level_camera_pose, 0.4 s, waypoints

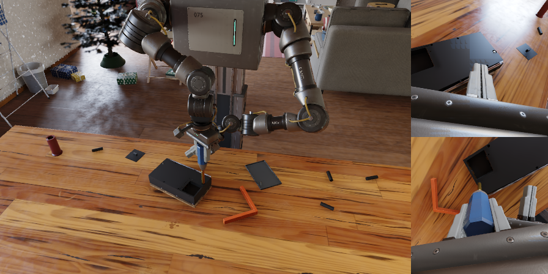R -21 689 768, 0 100 0, -67 0 74, 34. L -79 780 878, -82 50 -28, -33 0 94, 1. Base. Camera 892, -1 62 78, 100 2 0
R495672442500600500433500574034 L480695469418550472467500594001 B500500500

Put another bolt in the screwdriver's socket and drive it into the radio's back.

R495672442500600500433500574000 L480695470418550472467500594005
